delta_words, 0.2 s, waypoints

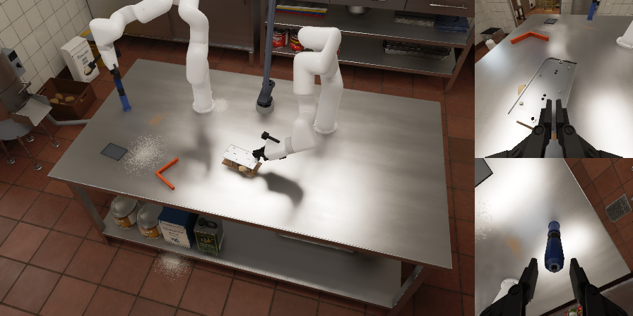R -671 1151 1589, 0 100 0, -56 0 83, 48. L 40 1316 1161, -87 47 16, 18 0 98, 6. Camera 2156, -3 76 65, 100 4 0

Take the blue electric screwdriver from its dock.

R down 25 near 1 cw 1 close 1 L down 1 away 1 tipaway 0 open 2
